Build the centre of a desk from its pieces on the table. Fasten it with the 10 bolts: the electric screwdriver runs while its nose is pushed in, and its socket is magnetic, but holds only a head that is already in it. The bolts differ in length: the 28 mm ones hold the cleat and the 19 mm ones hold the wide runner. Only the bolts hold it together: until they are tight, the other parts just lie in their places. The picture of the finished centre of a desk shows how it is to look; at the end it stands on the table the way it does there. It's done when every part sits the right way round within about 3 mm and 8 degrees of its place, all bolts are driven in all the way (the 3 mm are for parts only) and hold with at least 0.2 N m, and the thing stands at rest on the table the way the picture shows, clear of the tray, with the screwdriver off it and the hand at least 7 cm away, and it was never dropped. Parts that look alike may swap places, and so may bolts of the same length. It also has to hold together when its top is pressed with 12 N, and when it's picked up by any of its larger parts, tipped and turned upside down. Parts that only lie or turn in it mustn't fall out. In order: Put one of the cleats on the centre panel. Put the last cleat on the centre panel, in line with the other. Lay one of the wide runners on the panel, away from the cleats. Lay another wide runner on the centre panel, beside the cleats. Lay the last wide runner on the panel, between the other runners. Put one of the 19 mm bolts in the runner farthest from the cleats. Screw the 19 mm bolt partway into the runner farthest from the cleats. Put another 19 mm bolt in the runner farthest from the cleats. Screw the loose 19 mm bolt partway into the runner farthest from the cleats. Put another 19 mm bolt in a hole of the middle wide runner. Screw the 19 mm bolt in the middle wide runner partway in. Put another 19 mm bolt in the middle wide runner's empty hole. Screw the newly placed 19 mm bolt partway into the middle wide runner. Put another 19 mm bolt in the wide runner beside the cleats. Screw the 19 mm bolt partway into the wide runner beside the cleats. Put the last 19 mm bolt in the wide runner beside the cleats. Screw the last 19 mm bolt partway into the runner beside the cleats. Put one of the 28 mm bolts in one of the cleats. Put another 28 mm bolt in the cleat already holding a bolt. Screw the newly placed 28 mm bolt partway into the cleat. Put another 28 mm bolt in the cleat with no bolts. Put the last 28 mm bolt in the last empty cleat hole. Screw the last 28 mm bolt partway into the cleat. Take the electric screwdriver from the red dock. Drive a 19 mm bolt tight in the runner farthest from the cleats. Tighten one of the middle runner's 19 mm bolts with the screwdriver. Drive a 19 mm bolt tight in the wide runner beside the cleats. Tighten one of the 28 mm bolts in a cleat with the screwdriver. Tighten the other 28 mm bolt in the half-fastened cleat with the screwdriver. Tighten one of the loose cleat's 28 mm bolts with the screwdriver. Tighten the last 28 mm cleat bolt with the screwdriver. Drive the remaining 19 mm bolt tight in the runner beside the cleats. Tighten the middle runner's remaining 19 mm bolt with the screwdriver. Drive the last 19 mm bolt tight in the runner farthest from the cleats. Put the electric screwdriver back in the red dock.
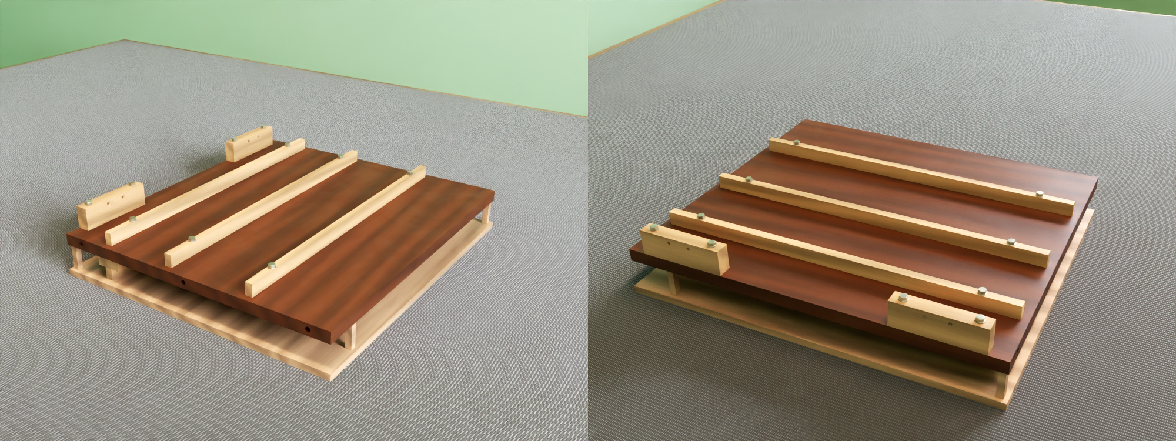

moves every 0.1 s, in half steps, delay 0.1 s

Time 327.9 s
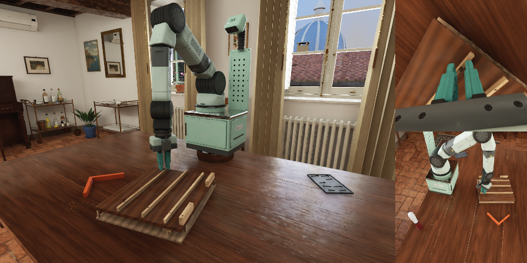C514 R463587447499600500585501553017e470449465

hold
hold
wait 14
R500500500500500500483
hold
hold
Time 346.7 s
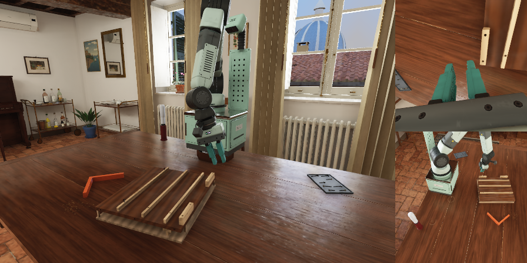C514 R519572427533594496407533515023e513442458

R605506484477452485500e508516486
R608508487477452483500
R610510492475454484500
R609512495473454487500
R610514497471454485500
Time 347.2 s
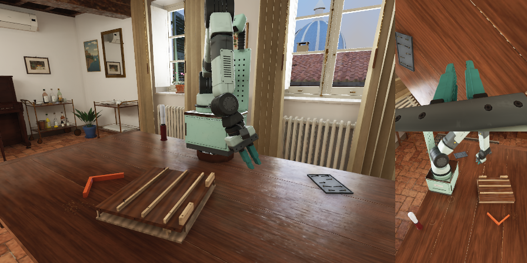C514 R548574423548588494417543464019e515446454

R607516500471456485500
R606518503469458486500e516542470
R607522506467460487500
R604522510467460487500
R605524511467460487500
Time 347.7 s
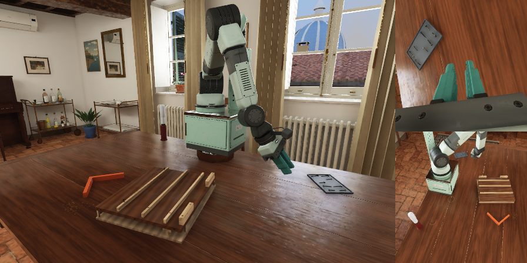C514 R578579423561579493446535424019e519457446

R606524513465462488500
R598526516466466489500
R591528519468468489500
R582532518472474489500
R564536512478482493500
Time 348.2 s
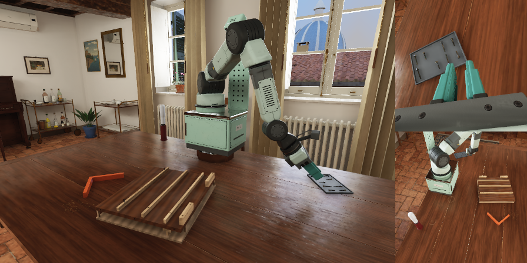C514 R606586426571570493479511403019e538468444

R544536504486488497500
R526534501
R513526499
R506514500
R504506499
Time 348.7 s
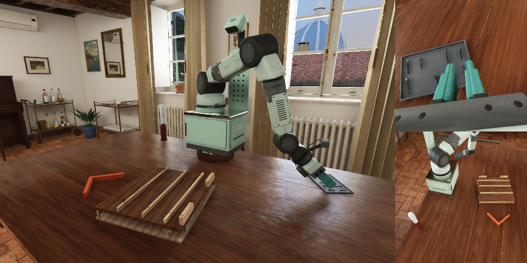C514 R617595428574567492489501401019e549478443

hold
hold
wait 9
R500502500
R500504500
R500506500
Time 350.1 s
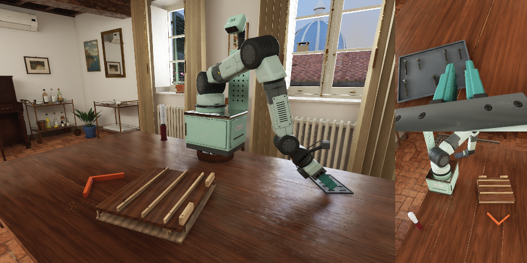C514 R617596427574567492489501401019e549479443

R502506499
hold
hold
R500500500
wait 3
R500500500500500500490
hold
hold
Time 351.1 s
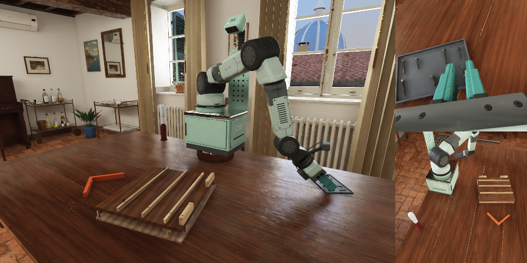C514 R618597427574567492489501401019e549480443

hold
hold
hold
hold
hold
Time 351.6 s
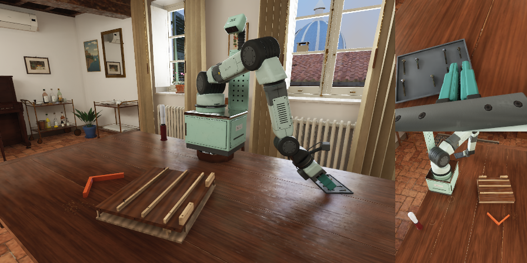C514 R618597427574567492489501401008e549480443

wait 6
R500502500
R500504500
R500504500
R500504500
R500504500
R500504500
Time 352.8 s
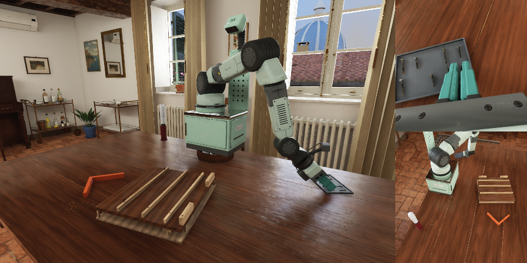C514 R618598427574567492489501401008e549481443

R500504500
R500504500
hold
hold
hold
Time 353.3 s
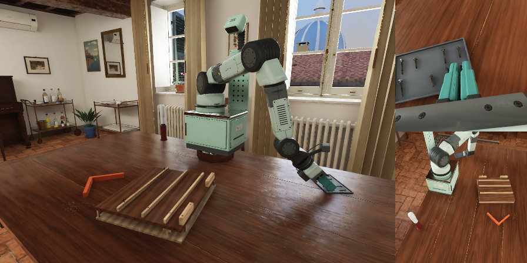C514 R618598427574567492489501401008e550482443

hold
hold
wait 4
R498506501500500500497
hold
hold
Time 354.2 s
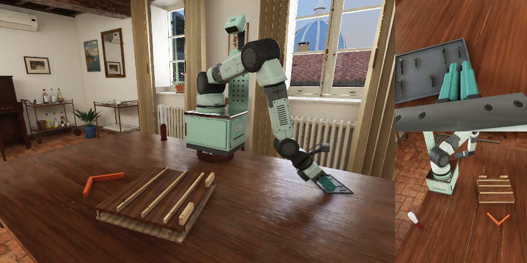C514 R618598427575566492489501401008e550482443

R499506503501500502507
hold
hold
hold
hold
R498506501501500502507
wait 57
R498504501501500502490
R498500501
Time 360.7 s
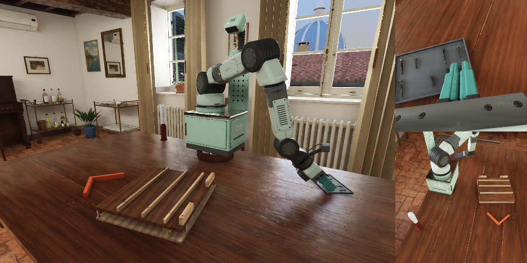C514 R618598427574566492489501401006e550482443

R496492500500498500500
R490476495496496501500
R478464487490492502500
R461462476482484505500
R444462466474476505500
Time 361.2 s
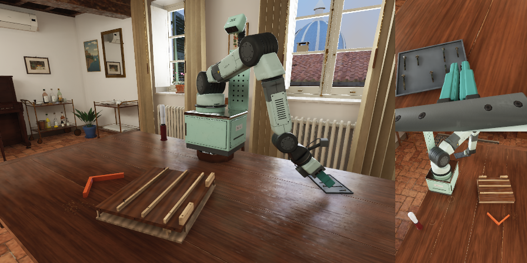C514 R614592426574567492493495400006e548477444

R431466458468472506500
R421470455464468507500
R416474453463466510500
R414474454463466510500
R410474455462466508500
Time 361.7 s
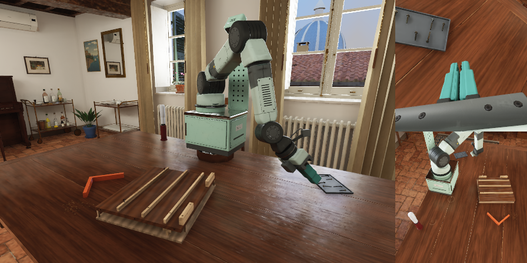C514 R593584414571570490523465409006e538467444

R406476456462464508500
R406476456463464510500
R407476458463464510500
R403478458461462510500
R402482460463462510500
